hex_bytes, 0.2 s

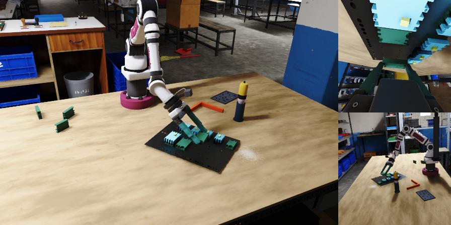R 130 551 860, 68 67 -30, 45 -5 89, 64. Camera 621, 1 47 88, 100 -2 0

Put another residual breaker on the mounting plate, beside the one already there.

90A7A886B8B7832819518
